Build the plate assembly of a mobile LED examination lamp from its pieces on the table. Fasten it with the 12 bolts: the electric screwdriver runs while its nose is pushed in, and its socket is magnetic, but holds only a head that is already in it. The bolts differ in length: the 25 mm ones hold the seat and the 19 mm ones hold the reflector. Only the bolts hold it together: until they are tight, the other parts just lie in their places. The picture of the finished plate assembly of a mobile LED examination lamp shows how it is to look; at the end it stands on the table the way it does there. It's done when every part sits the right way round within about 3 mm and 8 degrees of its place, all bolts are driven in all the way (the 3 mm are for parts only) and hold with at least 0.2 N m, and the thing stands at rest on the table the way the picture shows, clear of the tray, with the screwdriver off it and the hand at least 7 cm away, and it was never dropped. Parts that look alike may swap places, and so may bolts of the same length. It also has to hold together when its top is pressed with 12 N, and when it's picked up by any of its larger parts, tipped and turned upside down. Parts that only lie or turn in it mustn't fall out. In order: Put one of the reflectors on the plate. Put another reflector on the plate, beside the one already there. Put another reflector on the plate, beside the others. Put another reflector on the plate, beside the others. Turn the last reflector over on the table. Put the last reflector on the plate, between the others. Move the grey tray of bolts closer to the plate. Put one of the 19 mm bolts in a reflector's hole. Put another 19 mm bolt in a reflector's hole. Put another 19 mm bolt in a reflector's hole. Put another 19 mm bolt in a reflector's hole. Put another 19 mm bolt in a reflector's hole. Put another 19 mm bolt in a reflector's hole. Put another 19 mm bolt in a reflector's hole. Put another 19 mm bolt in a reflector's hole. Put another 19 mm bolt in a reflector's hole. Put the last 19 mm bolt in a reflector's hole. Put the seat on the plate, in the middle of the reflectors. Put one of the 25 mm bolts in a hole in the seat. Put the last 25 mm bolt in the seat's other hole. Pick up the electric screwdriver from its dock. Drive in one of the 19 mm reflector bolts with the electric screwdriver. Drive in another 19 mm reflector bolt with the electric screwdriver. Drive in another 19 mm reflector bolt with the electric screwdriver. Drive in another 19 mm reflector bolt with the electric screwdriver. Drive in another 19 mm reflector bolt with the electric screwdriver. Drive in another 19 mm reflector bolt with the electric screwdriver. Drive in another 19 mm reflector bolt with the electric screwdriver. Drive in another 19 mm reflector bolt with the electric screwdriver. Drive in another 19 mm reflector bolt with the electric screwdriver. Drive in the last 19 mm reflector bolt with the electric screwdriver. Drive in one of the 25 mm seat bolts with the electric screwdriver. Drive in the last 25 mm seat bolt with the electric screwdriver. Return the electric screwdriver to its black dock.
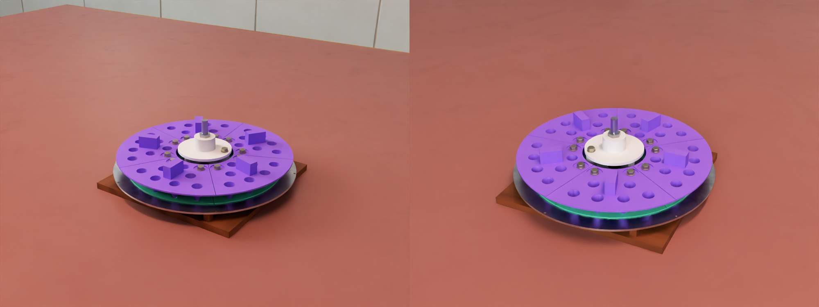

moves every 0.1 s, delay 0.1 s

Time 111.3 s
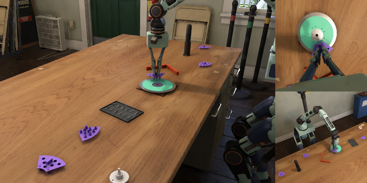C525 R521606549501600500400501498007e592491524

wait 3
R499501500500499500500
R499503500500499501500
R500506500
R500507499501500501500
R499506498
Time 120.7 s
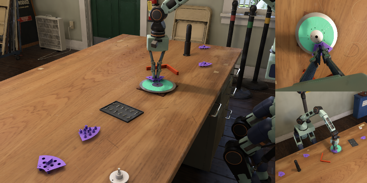C525 R521610547499600501400499497007e592492523

hold
hold
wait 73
R500500500500500500508
hold
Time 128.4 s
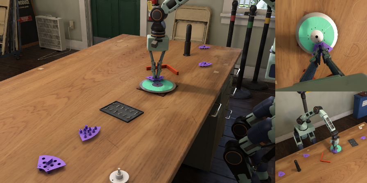C525 R521610547499600501400499497016e592492523

hold
hold
hold
hold
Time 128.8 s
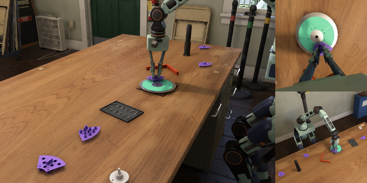C525 R521610547499600501400499497015e592492523

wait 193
R500499500
R499496500
R499491501
R501485502
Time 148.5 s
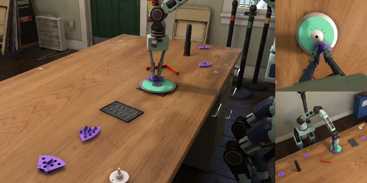C525 R521609547499600501400499497015e592491523

R504482506500499500500
R509483513500498500500
R516487522500497499500
R523493530499496499500
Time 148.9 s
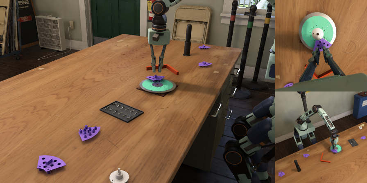C525 R524602552499600501400499495015e596486526

R529498536499496500506
R533500540500495500500
R534500539500495499500
R535501539500495499500
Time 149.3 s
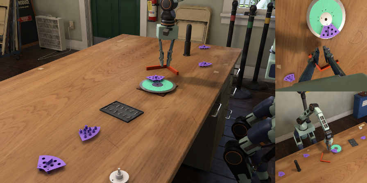C525 R537601567499600500401499488021e602479535

R537502538500495499500
R539502536500495499500
R541502534500496499500
R543501533501496500500e515490515
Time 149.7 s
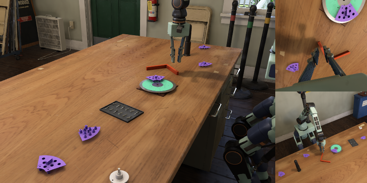C525 R553601584500600500402500480021e608474544

R543501532501495500500
R543501530500495499500
R544501530500496499500
R546500529500496499500
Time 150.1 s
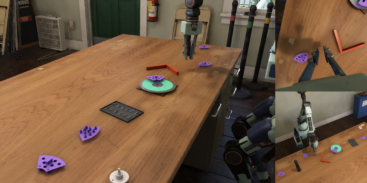C525 R572602597500600500404500473021e615470552

R545500527500496499500
R540501524500496499500
R532502519500497499500
R522502512
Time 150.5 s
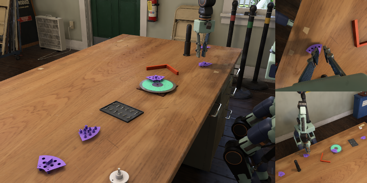C525 R591602608500600499405500468021e622468559

R512501506
R505500503
R502500501
hold
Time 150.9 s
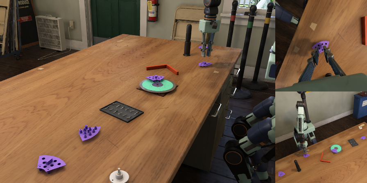C525 R596602611501600499406500467021e623467560

R500500500500499500500
hold
hold
hold
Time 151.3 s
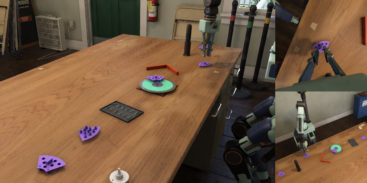C525 R596602611501600499406500466021e623467560

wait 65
R500502500
R500506500
R499510501
R498513503501501500500
R499515503
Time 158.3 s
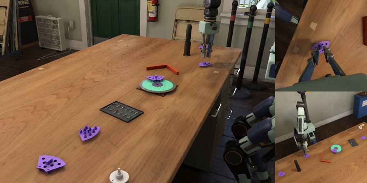C525 R595606611501600499406500466021e621469562

R499516503
R499515502
R499511501
R500507500
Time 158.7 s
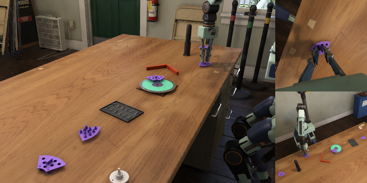C525 R595612612501600500406501467021e618473565

R500504499
R499502500
hold
R500500500
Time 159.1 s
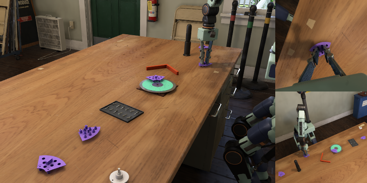C525 R595614612501600500406501467021e617473565

hold
hold
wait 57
R500500500500500500486
hold
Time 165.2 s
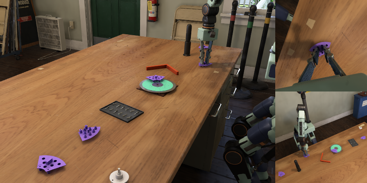C525 R595614612501600500406501467021e617473565

hold
hold
R500500500500500500497
hold
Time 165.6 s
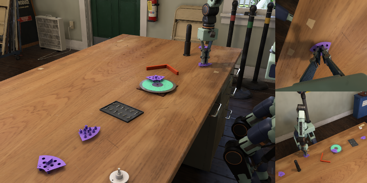C525 R595614612501600500406501467007e617473565

hold
hold
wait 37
R500498500
R499495500
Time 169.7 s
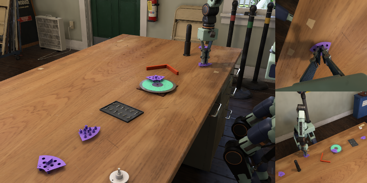C525 R595614612501600500406501467007e618473565

R498490499500499500500
R497485498500498500500
R492480495500496500500
R485476490500492500500
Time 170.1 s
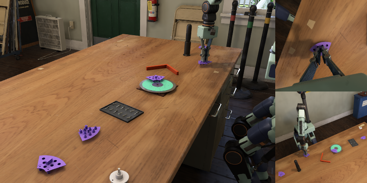C525 R594609612501600500406501465007e620470562

R478475483500488499500
R471476477499484499500
R465479472499481500500
R463482470499479500500
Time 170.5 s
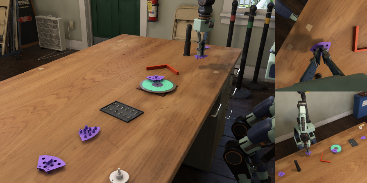C525 R583598604501600500415501447007e622466554

R463485467500477499500
R464488466500477500500
R464492464499477500500
R464495462499476500500
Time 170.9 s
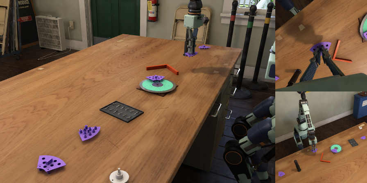C525 R567592589502600500438501421007e620466548

R465499460499475500500e487506487
R468500458499475500500
R470502457499474500500
R473505458499475500500
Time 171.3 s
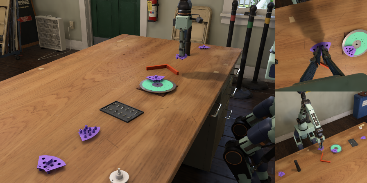C525 R552591571503600500472501404007e614469543

R475510459499475500500
R476515458499475500500
R479519459499477500500
R482521463500480501500
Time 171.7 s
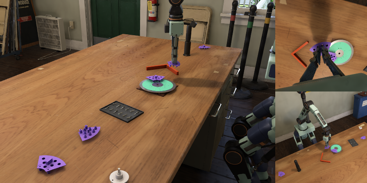C525 R541596553504600500510500401007e607475539

R486520470500484501500
R491518479499488501500
R495514487499493500500
R498509494500497500500
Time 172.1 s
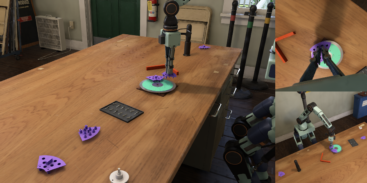C525 R536605541503600500532499405007e601480537

R499505498
hold
hold
hold
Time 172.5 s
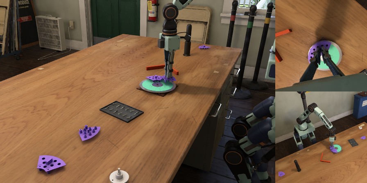C525 R535607540503600501533500406007e601480536

hold
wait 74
R501501500500499501500
R501503500
R500505500500499501500
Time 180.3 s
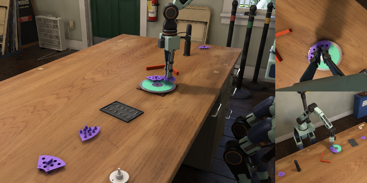C525 R536607540502600501534500406007e601480536

R500507499500499500500
R500507499
R499505499
R498503499
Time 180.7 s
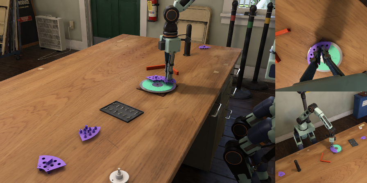C525 R535610540502600501535500406007e599482536

R498502499
hold
hold
hold
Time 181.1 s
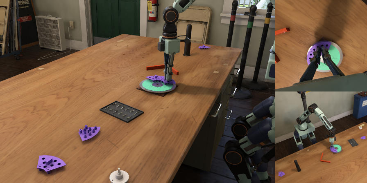C525 R535610540502600501535500406007e599482536

hold
hold
hold
hold
hold
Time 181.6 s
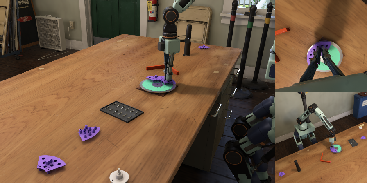C525 R535610540502600501535500406007e599482536

hold
hold
hold
hold
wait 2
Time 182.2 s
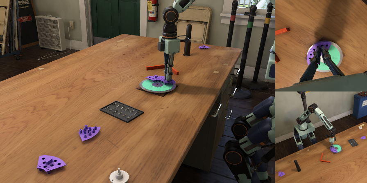C525 R535610540502600501535500406007e599482536

hold
hold
hold
hold
hold
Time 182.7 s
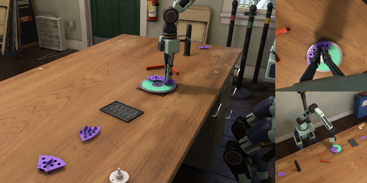C525 R535610540502600501535500406007e599482536

hold
hold
hold
hold
hold
